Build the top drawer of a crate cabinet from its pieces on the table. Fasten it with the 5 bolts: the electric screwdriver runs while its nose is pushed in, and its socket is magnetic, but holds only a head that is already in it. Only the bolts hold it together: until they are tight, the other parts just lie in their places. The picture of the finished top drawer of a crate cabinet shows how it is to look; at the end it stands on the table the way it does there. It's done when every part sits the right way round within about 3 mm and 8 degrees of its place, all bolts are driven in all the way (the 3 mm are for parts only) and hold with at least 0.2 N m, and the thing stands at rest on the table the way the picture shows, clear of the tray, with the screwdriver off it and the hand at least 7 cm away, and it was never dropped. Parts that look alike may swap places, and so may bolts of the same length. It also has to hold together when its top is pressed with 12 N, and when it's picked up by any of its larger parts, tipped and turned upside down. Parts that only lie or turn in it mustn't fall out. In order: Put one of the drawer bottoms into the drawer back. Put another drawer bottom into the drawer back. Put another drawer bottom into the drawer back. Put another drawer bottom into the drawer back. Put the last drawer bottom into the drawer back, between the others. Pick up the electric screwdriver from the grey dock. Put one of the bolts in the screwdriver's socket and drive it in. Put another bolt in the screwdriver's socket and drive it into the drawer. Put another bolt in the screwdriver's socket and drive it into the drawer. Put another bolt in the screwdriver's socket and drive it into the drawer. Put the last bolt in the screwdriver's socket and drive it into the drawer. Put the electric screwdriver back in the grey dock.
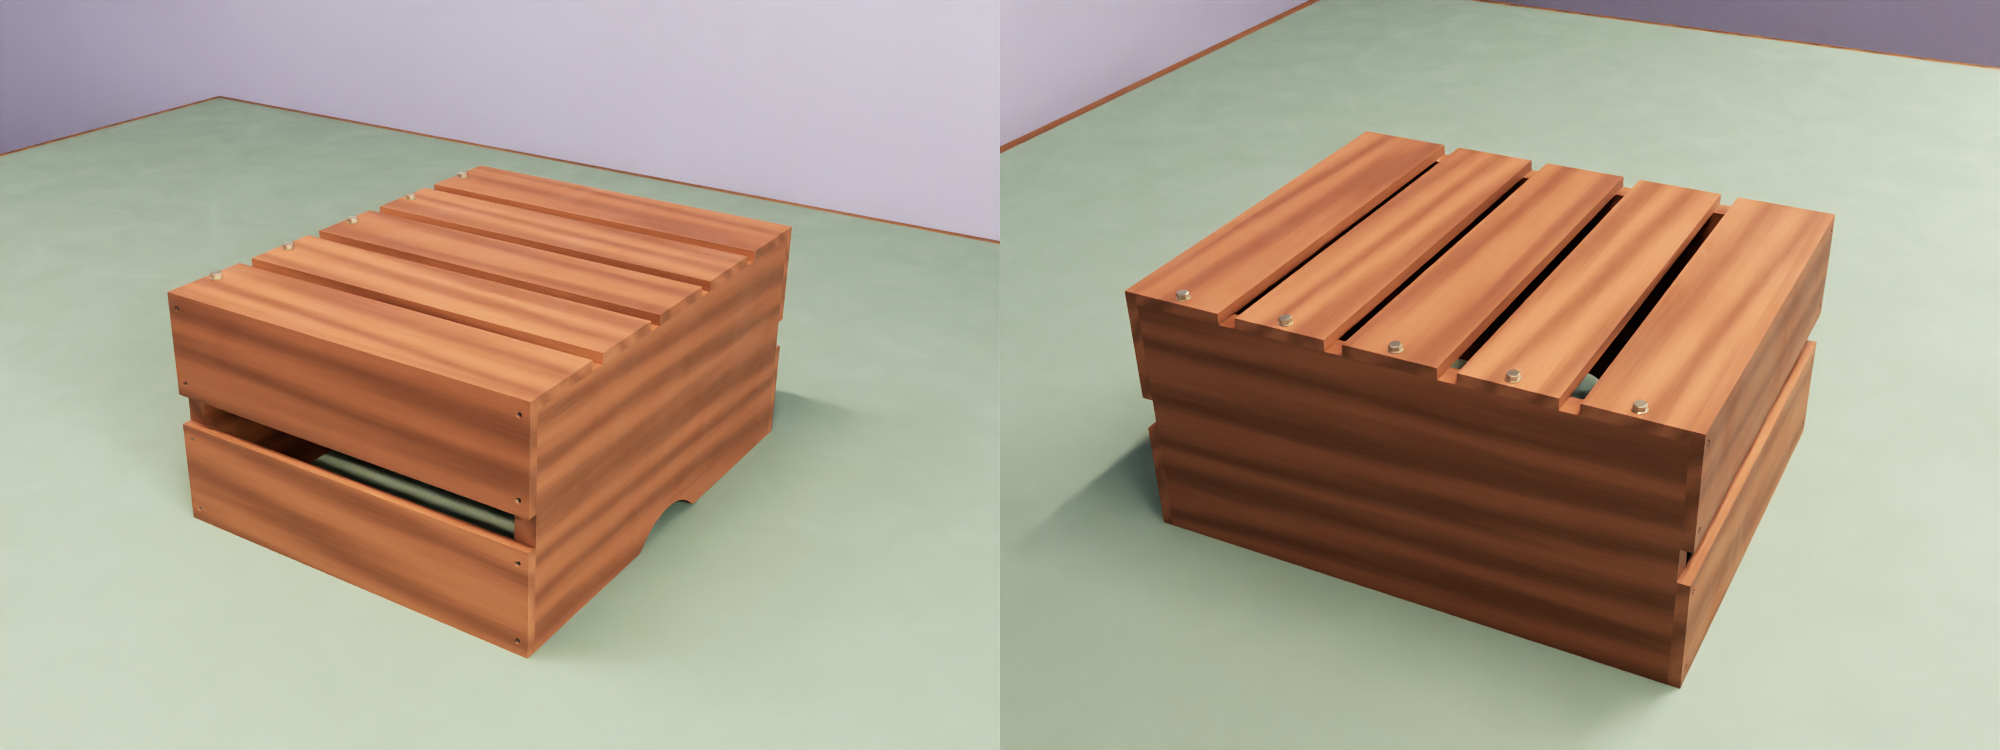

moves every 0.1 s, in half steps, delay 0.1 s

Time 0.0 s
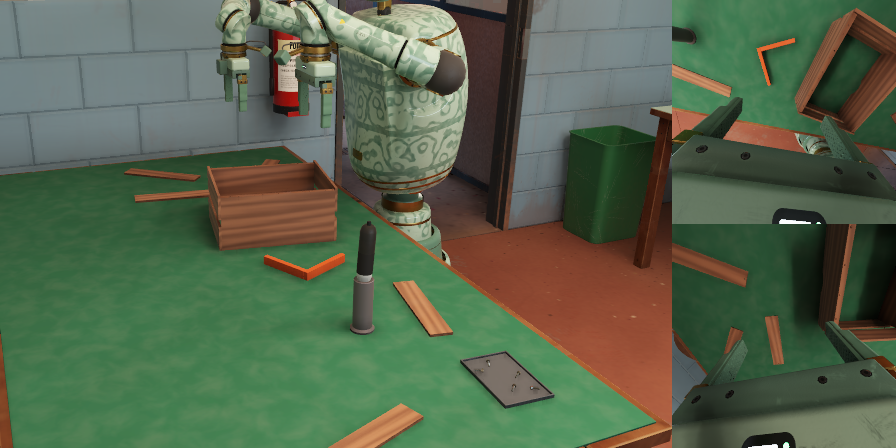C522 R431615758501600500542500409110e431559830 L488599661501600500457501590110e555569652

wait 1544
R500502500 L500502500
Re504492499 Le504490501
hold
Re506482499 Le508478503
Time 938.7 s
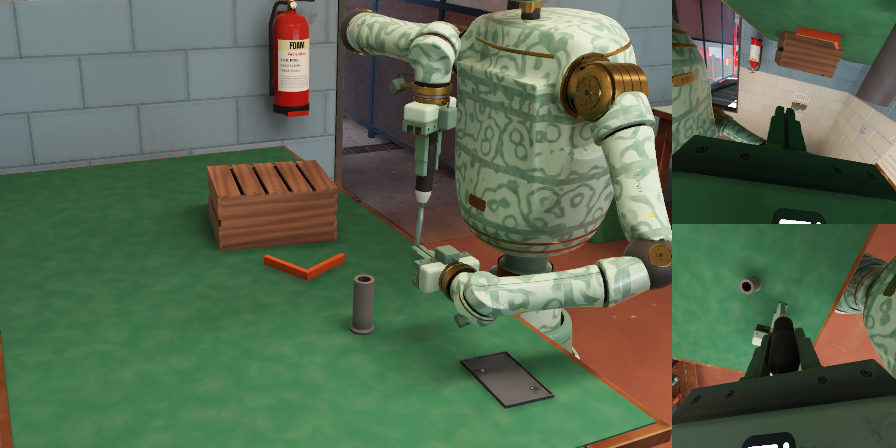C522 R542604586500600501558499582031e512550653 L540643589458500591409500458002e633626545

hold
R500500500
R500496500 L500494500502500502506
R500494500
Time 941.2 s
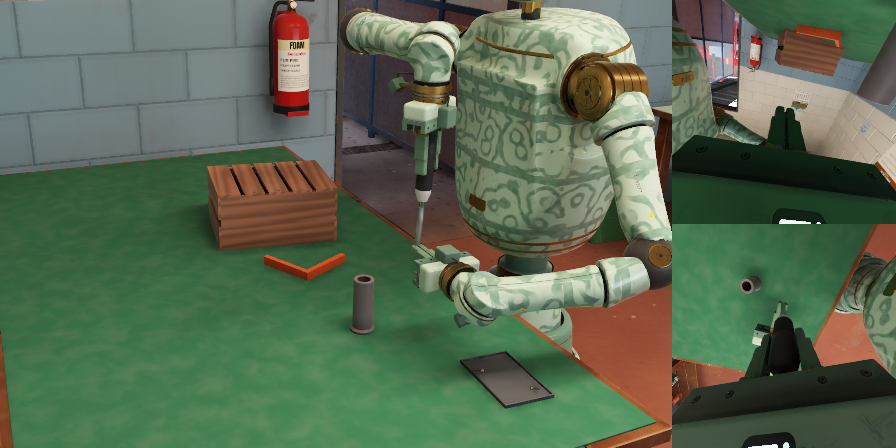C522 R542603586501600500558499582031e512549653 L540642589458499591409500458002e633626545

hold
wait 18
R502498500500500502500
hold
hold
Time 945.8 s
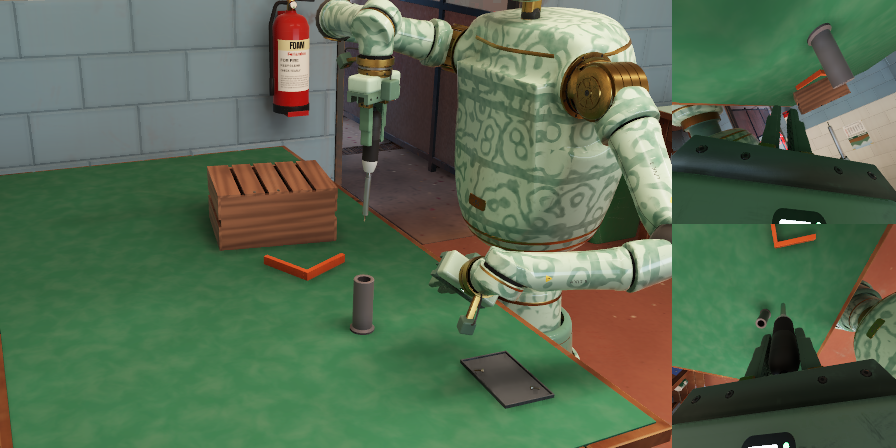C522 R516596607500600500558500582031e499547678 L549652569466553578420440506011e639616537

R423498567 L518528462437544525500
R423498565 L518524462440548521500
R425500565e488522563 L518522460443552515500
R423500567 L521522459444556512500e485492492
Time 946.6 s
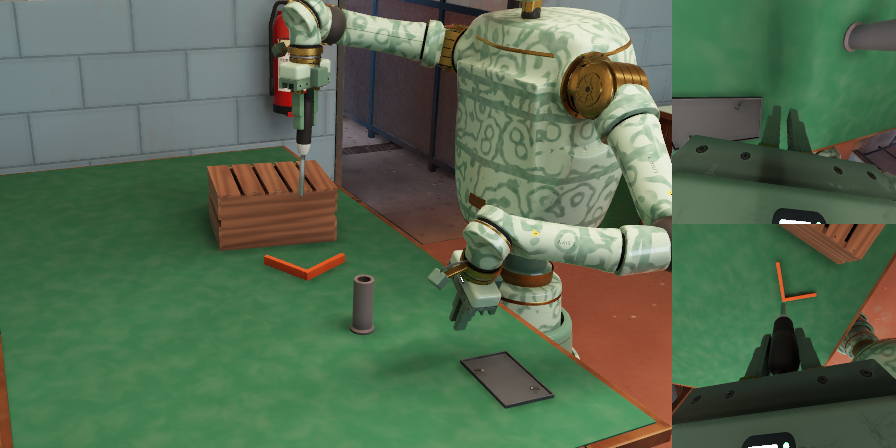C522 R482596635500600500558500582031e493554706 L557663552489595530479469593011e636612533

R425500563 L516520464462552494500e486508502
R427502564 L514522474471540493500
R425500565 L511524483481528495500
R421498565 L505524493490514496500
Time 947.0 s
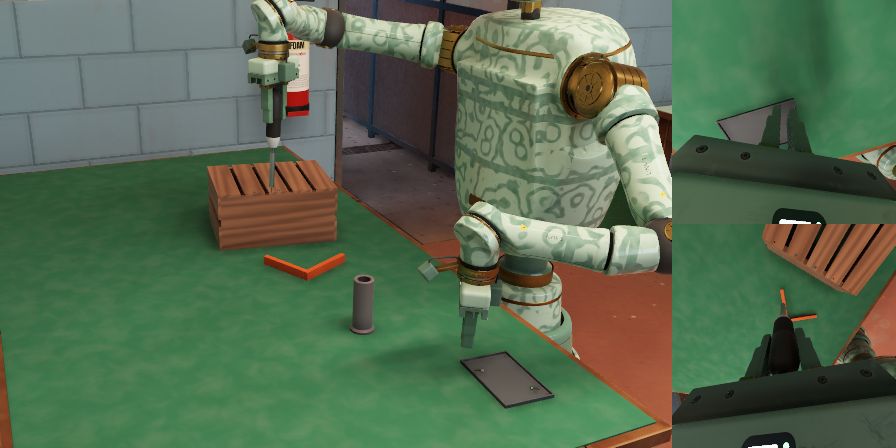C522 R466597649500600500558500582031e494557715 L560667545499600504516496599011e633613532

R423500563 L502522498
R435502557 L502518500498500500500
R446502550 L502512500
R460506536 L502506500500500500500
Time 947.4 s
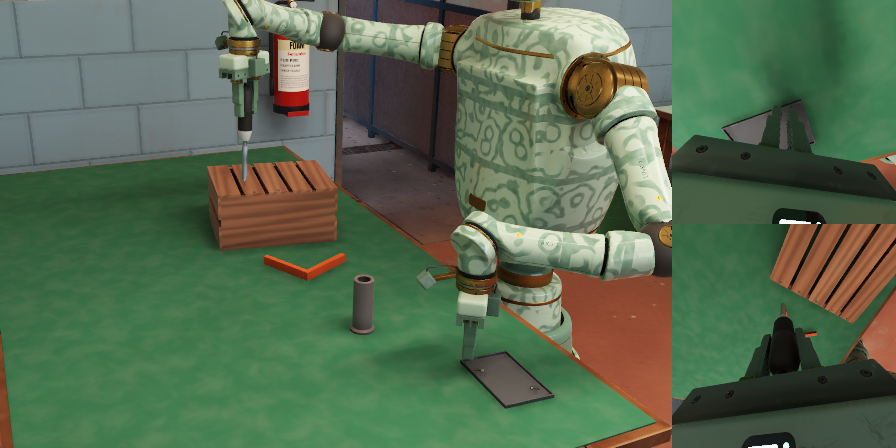C522 R449597662500600500558500582031e494559717 L560672544501600499522500597011e632615534

R472514522
R487518508
R498518502
R502512500
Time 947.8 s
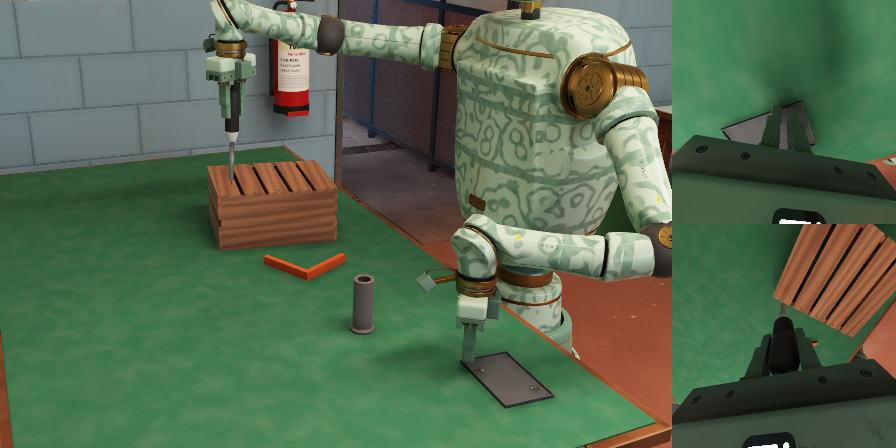C522 R443600667500600500558500582031e494561717 L561673544501600499523500597011e632616534

R502508500
hold
hold
hold
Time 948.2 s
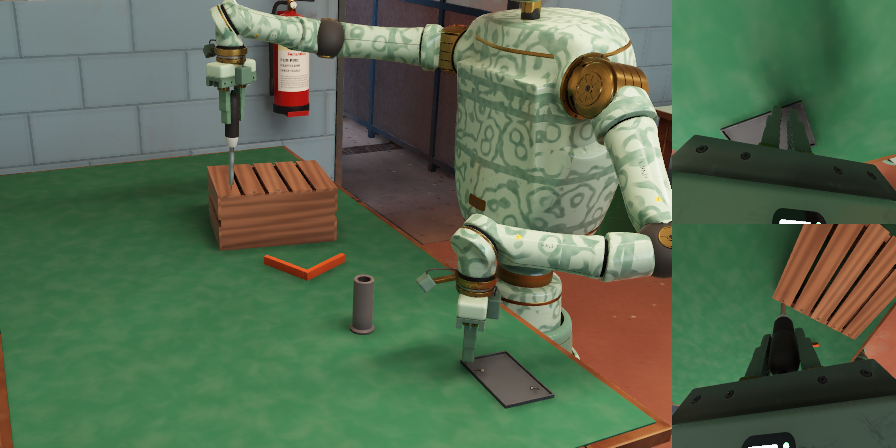C522 R443603667500600500558500582031e494563718 L561673544501600500522500597011e632616534

hold
hold
hold
hold
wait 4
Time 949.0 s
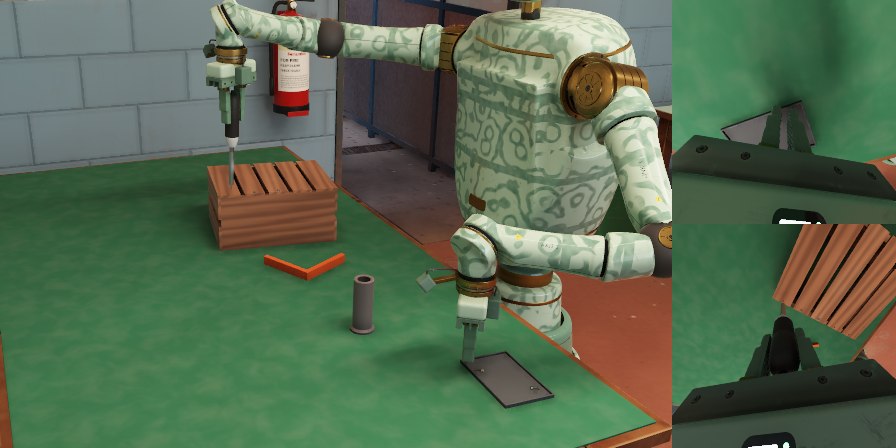C522 R443603667500600500558500582031e494563718 L561673544501600500522500597011e632616534

hold
hold
hold
hold
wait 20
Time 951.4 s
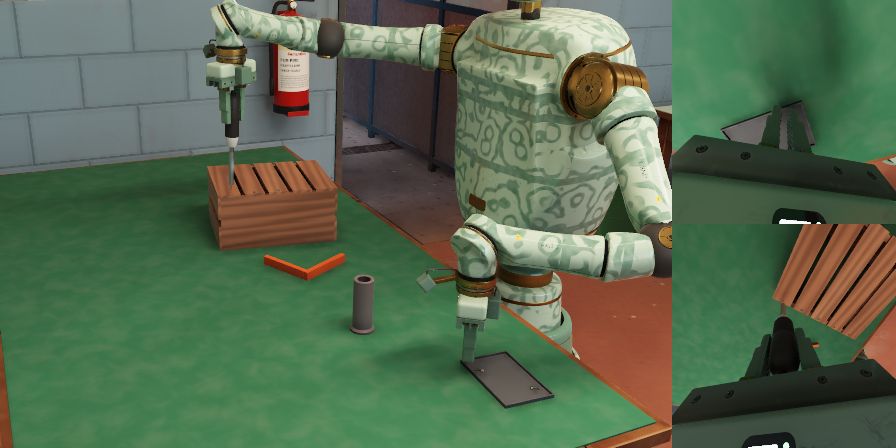C522 R443603667500600500558500582031e494563718 L561673544501600500522500597011e632616534

hold
hold
hold
hold
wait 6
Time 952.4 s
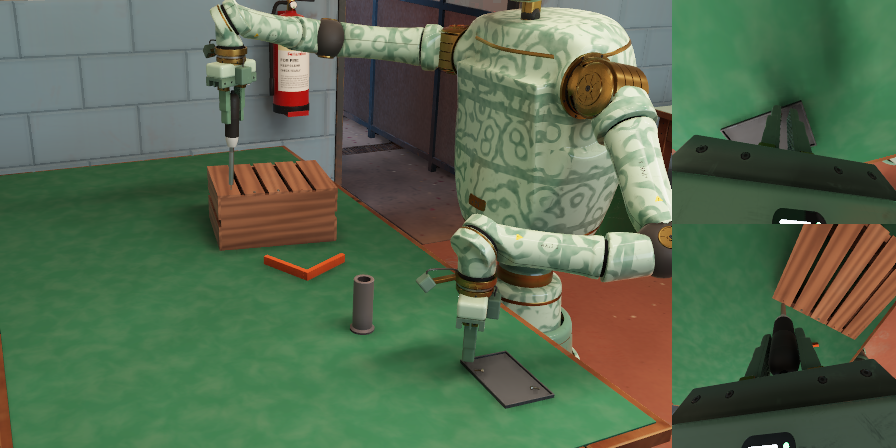C522 R443603667500600500558500582031e494563718 L561673544501600500522500597011e632616534

hold
hold
hold
hold
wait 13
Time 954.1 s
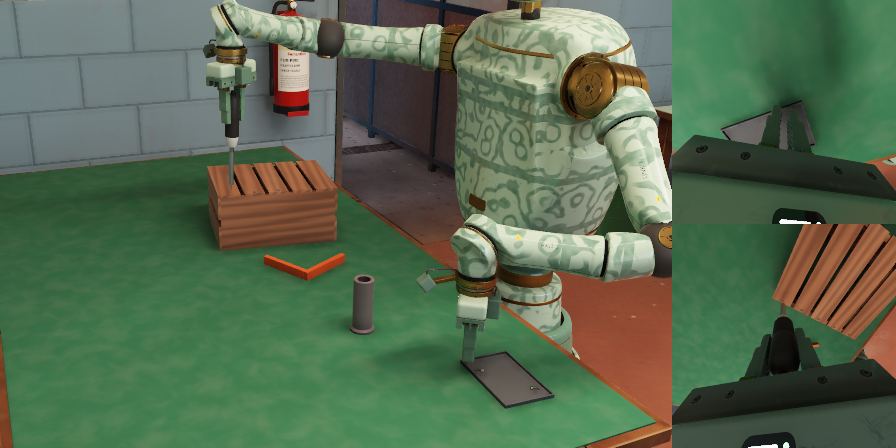C522 R443603667500600500558500582031e494563718 L561673544501600500522500597011e632616534

hold
hold
hold
hold
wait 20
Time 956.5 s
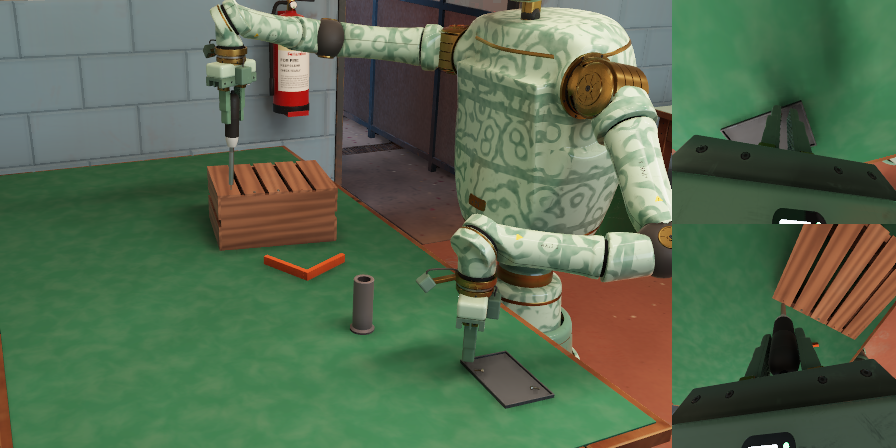C522 R443603667500600500558500582031e494563718 L561673544501600500522500597011e632616534

hold
hold
hold
hold
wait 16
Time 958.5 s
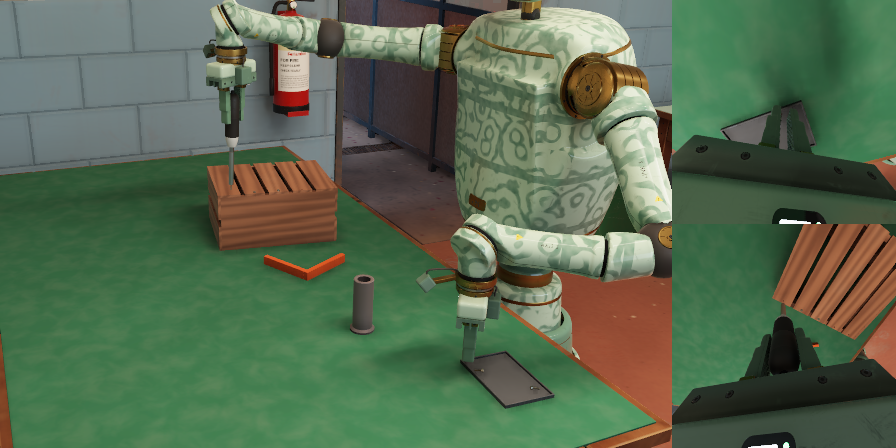C522 R443603667500600500558500582031e494563718 L561673544501600500522500597011e632616534

hold
hold
hold
hold
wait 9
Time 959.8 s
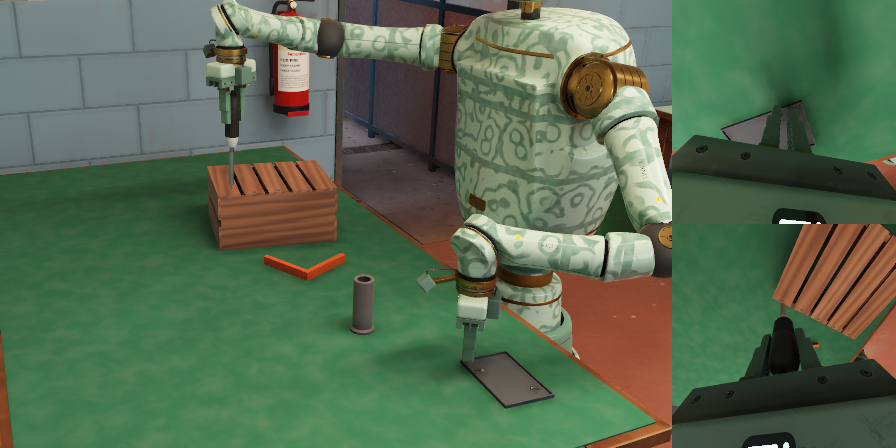C522 R443603667500600500558500582031e494563718 L561673544501600500522500597011e632616534

R500498502
R500500502
R499502504
R499504504
R499504504
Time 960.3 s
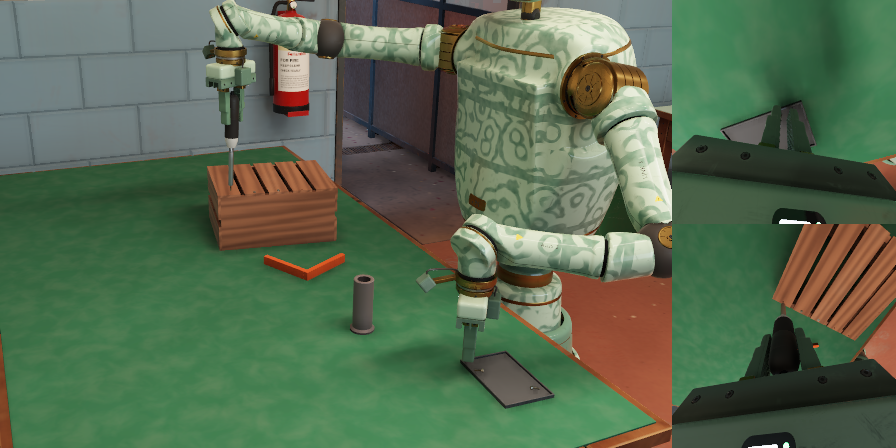C522 R442604668500600500558500582031e494563718 L561673544501600500522500597011e632616534

R500504502
R500504500
R502504500
R502504500
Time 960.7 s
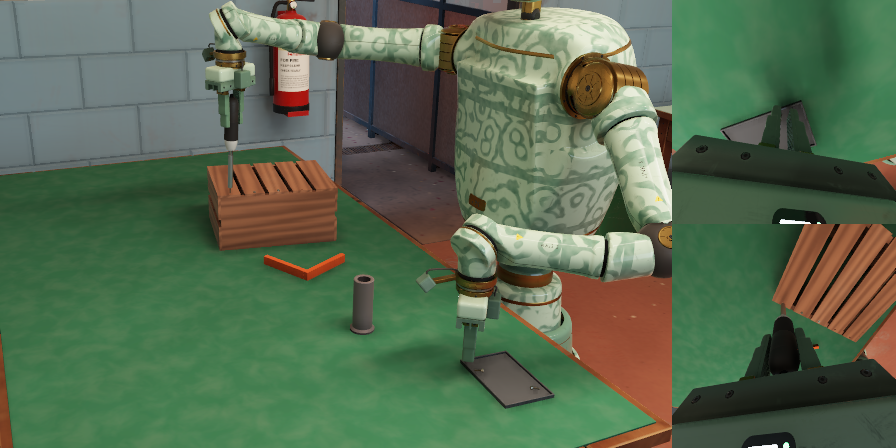C522 R442605668500600500558500582031e494564718 L561673544501600500522500597011e632616534

R502504500
R500504500
R500504502
R502506502
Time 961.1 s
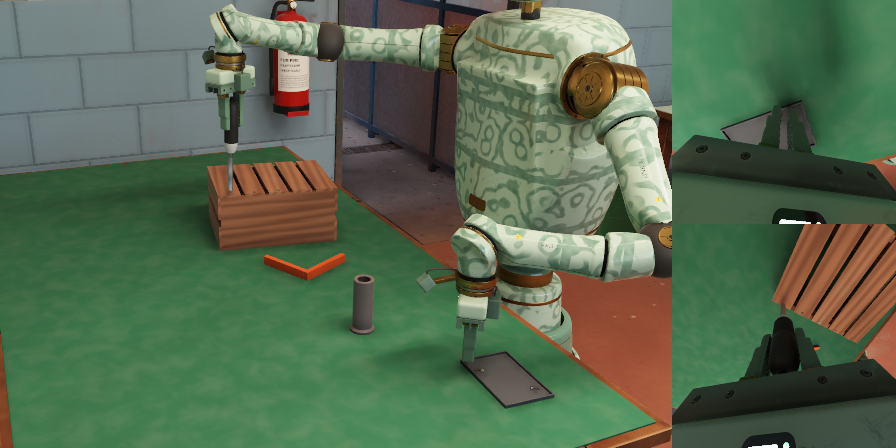C522 R442607668500600500558500582031e494565718 L561673544501600500522500597011e632616534

R502506500
R500504500
R502498500
hold
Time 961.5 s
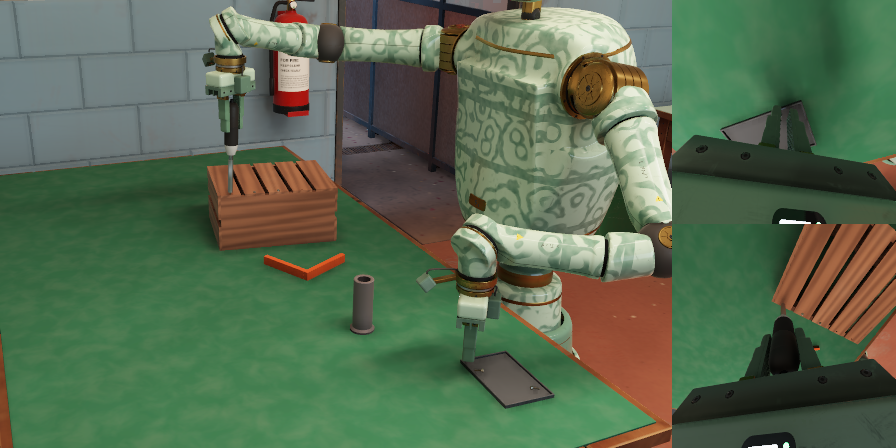C522 R442608668500600500558500582031e494566718 L561673544501600499522500597011e632615534

hold
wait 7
R500498500
R500502500
R500506500
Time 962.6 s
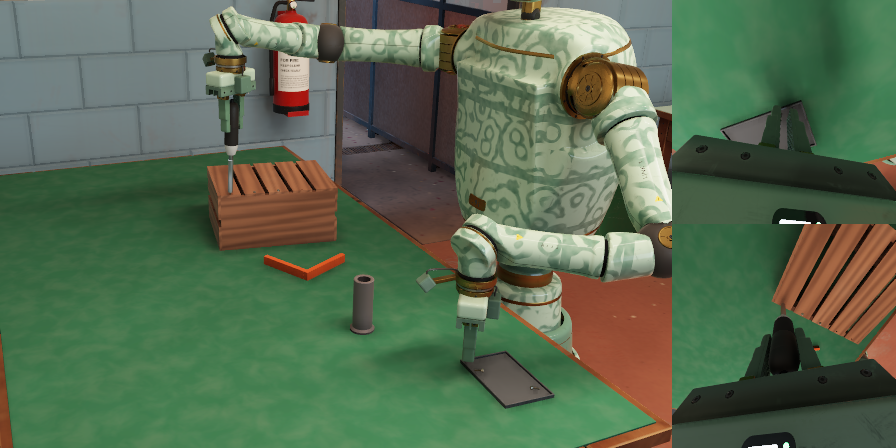C522 R442608668500600500558500582031e494566718 L561673544501600500522500597011e632616534

R502510500
R500510500
hold
R500510500
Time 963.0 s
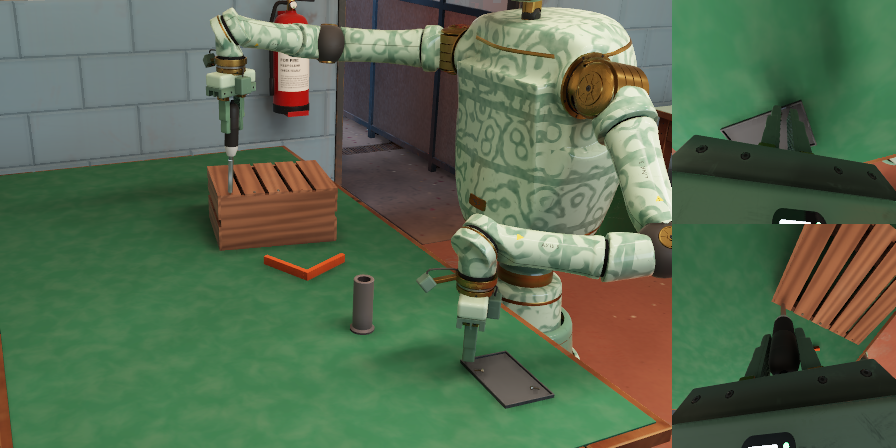C522 R442608668499600500558500582031e494566718 L561673544501600499522500597011e632616534

hold
R500510502
R500510502
R500512500
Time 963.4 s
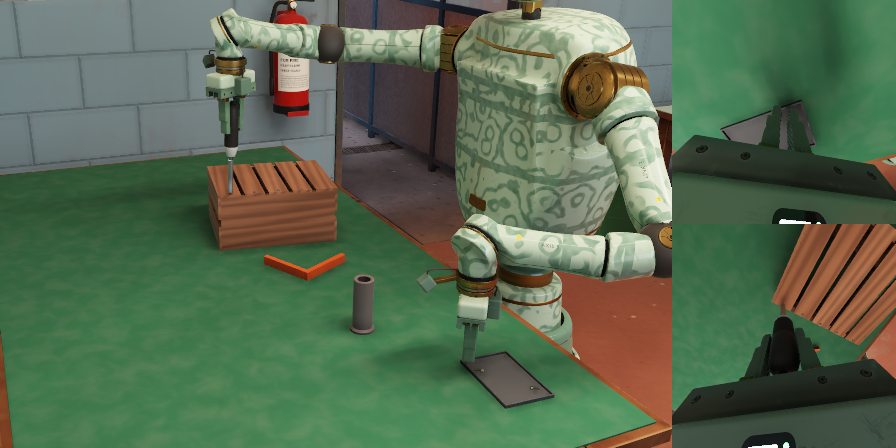C522 R442609668499600500557500582031e494566718 L561673544501600500522500597011e632616534

hold
hold
R500512500
hold
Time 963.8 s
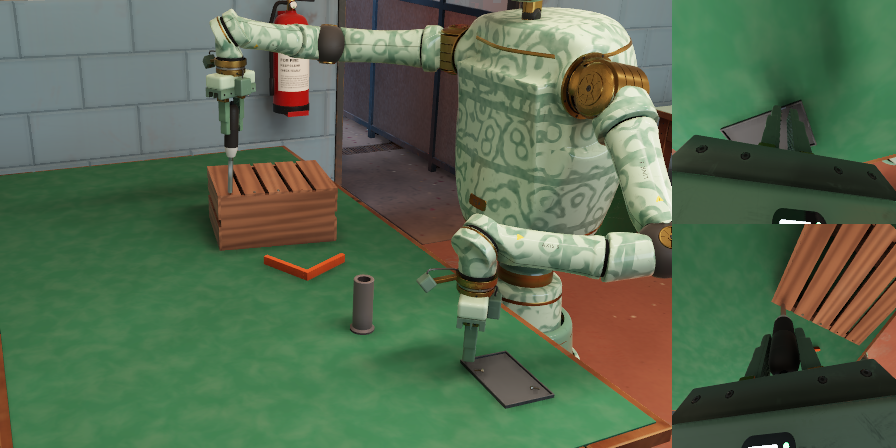C522 R442609668499600500558500582031e494567718 L561673544501600500522500597011e632616534

hold
R500512502
hold
R500514500
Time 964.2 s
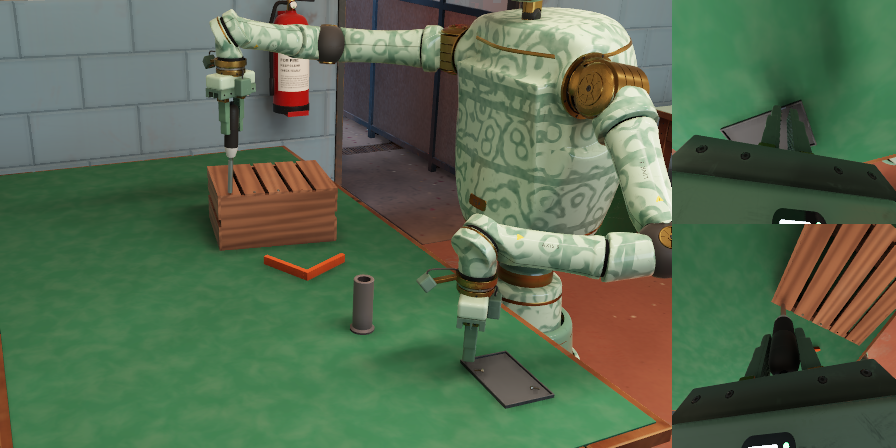C522 R442609668499600500558500582031e494567718 L561673544501600500522500597011e632616534

hold
hold
hold
hold
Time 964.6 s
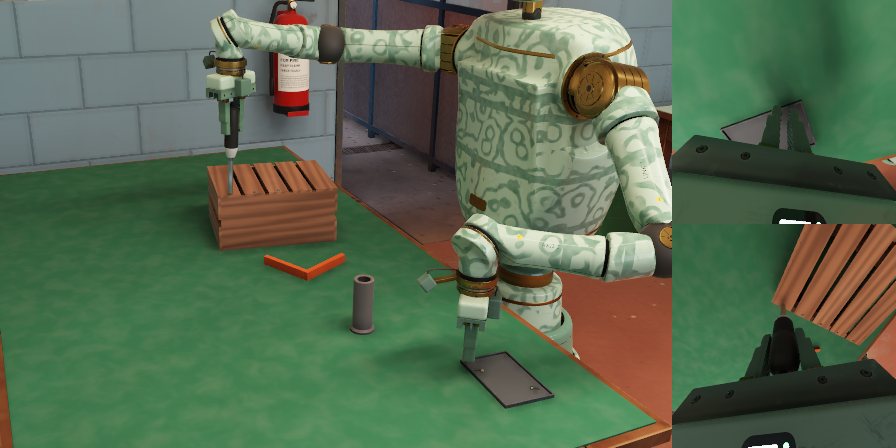C522 R442609668499600500558500582031e494567718 L561673544501600500522500597011e632616534

hold
hold
hold
hold
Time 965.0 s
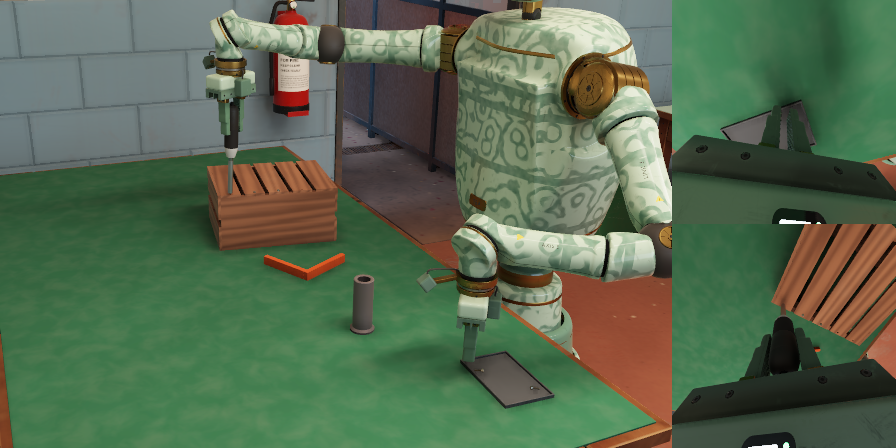C522 R442609668499600500558500582031e494567718 L561673544501600500522500597011e632616534

hold
hold
R500514500
hold
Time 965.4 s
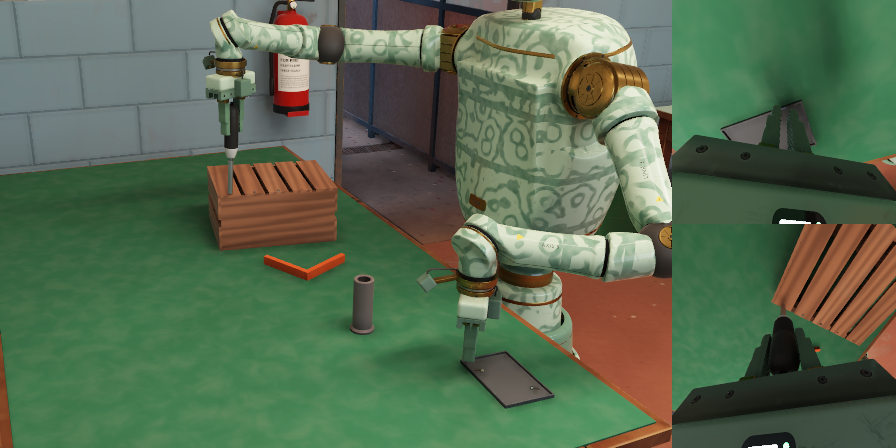C522 R442609668499600500558500582031e494567718 L561673544501600500522500597011e632616534

hold
R500512502
hold
hold
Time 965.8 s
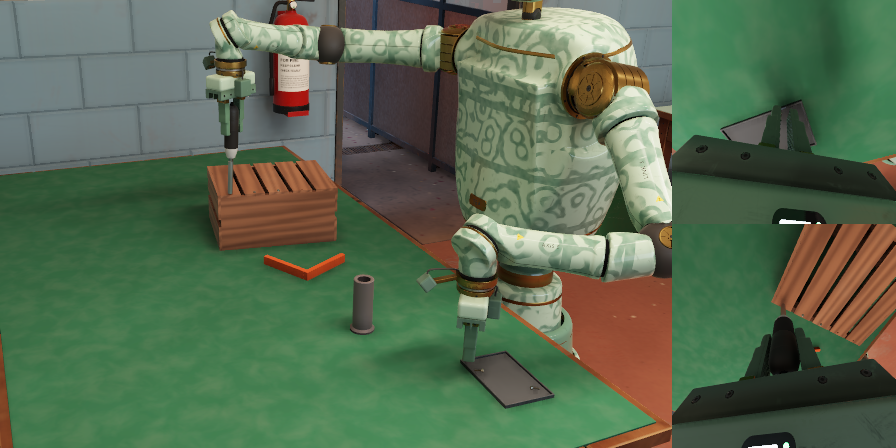C522 R442610668499600500558500582031e494567718 L561673544501600500522500597011e632616534

R502514500
hold
R500512500
hold
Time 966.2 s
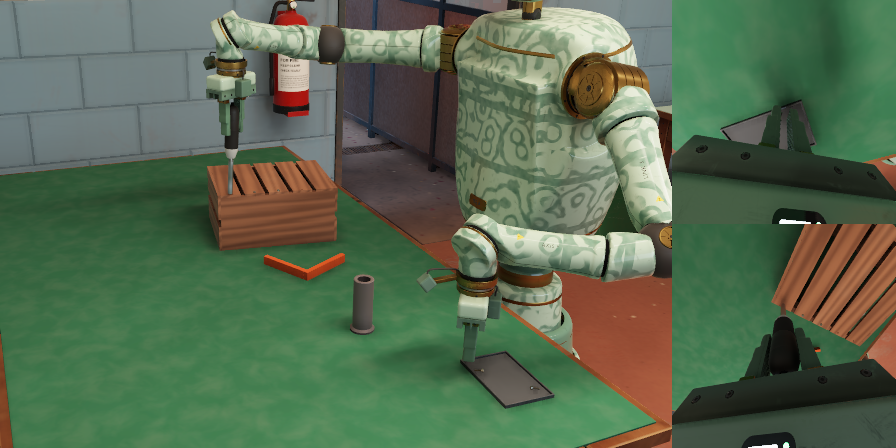C522 R442610668499600500558501582031e494567719 L561673544501600500522500597011e632616534

R500514500
hold
hold
hold
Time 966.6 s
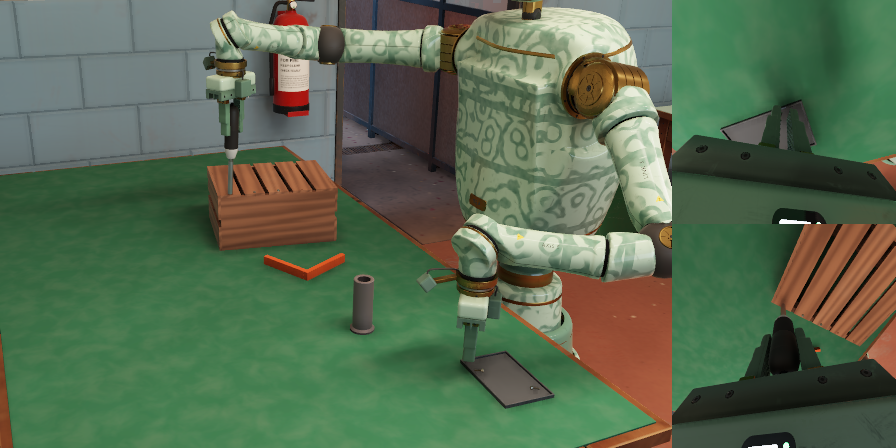C522 R442610668499600500558500582031e494567718 L561673544501600500522500597011e632616534

hold
hold
hold
hold
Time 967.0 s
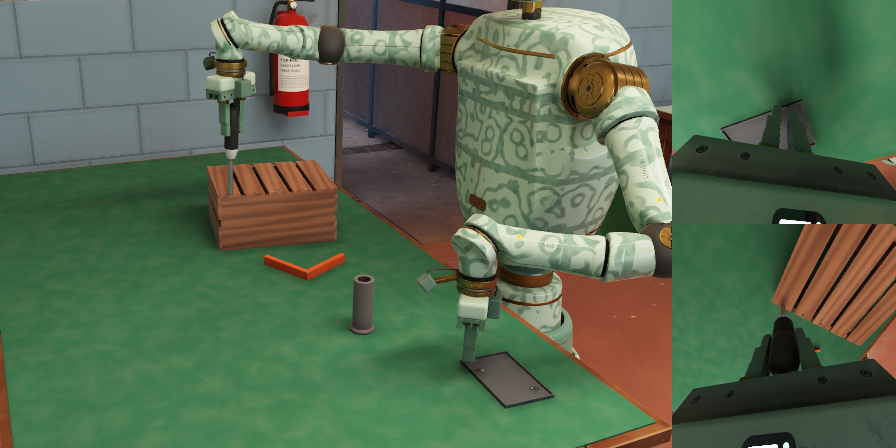C522 R442610668499600500558500582031e494567718 L561673544501600500522500597011e632616534

hold
hold
hold
R500514500
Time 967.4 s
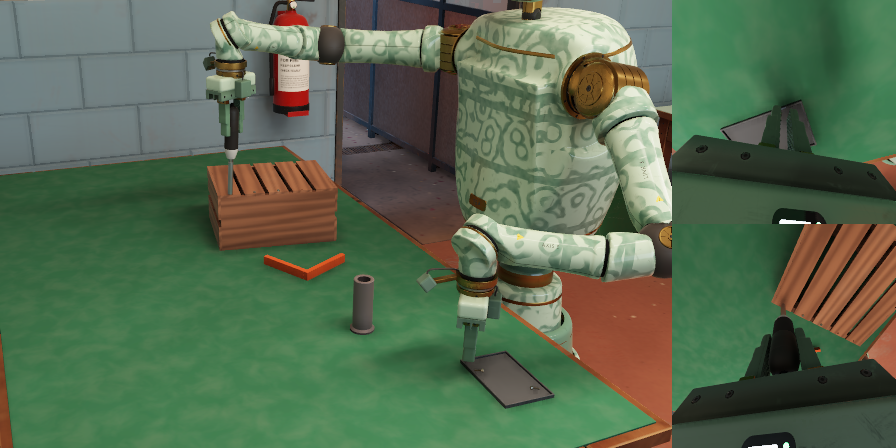C522 R442610668499600500558500582031e494567718 L561673544501600500522500597011e632616534

hold
hold
hold
hold
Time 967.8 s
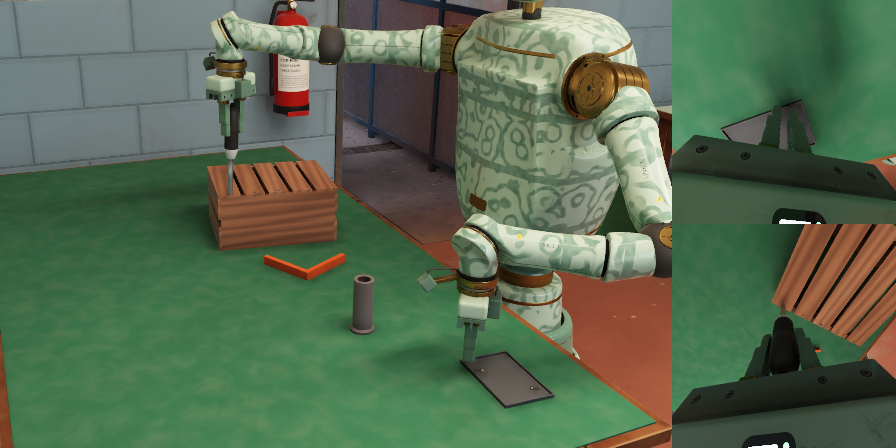C522 R442610668499600500558500582031e494567718 L561673544501600499522500597011e632615534

hold
hold
Re501530496
hold
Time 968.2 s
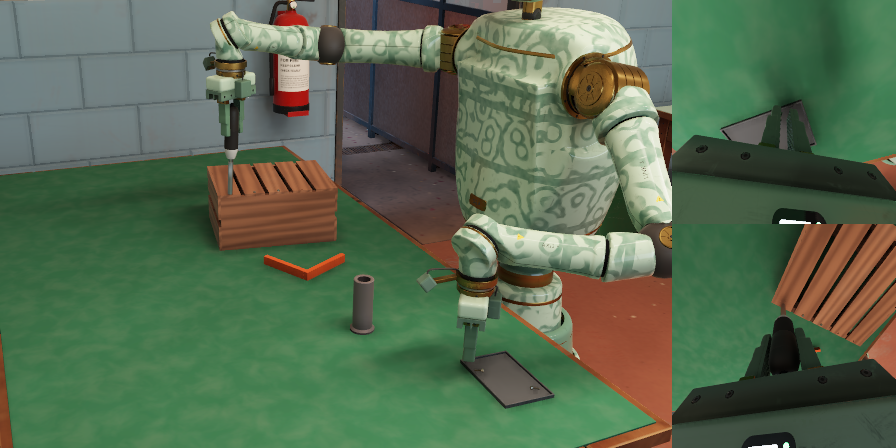C522 R442610668499600500558500582031e494567718 L561673544501600500522500597011e632616534

hold
hold
hold
hold
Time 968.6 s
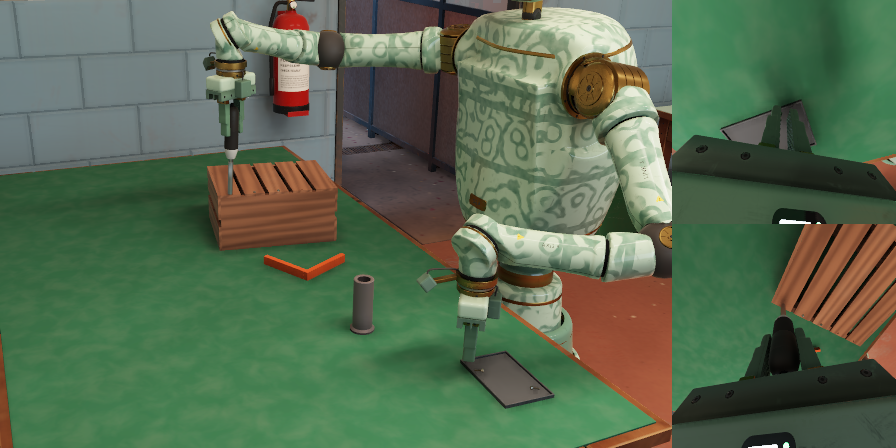C522 R442610668499600500558500582031e494570718 L561673544501600500522500597011e632616534

hold
hold
hold
hold
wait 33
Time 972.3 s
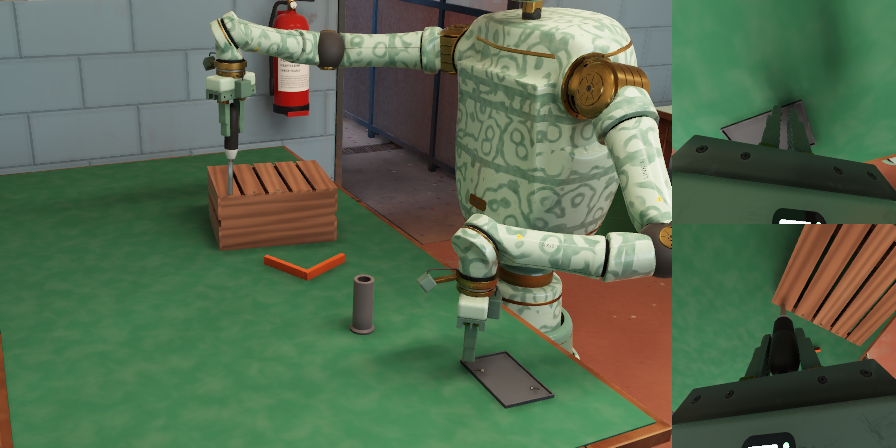C522 R442610668499600500558500582031e494570717 L561673544501600500522500597011e632616534

hold
hold
hold
hold
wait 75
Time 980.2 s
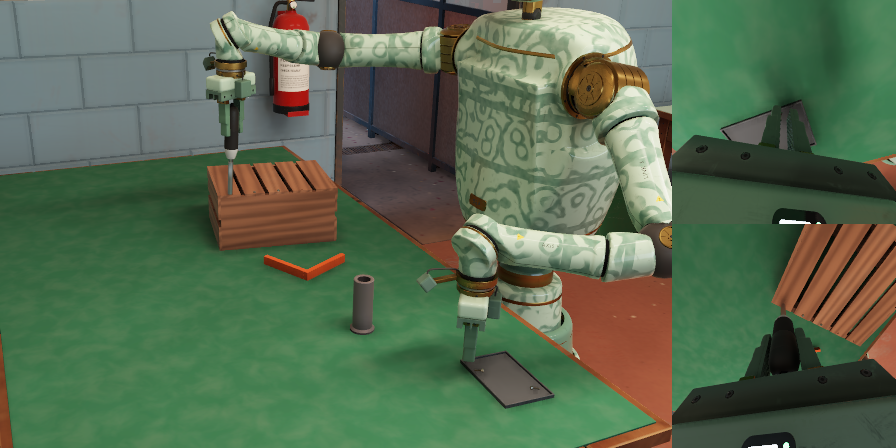C522 R442610668499600500558500582031e494570718 L561673544501600500522500597011e632616534

hold
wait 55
R500512500
R502506502 L502502498
R502496502 L509506497500502500500
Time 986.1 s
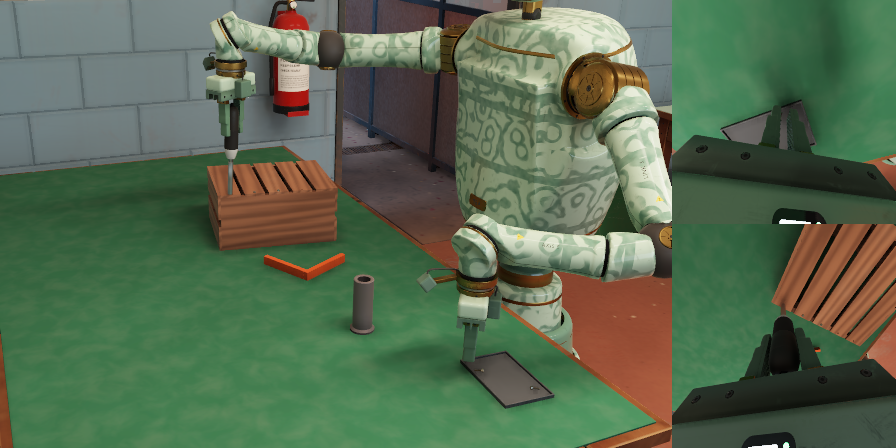C522 R442610668499600500558500582031e494570717 L561673544501600500522500597011e632616534

R502478500 L515510496500504500500
R504462499 L521514495500504500500
R511448492 L525516494500504500500
R523450481 L523518493500504500500
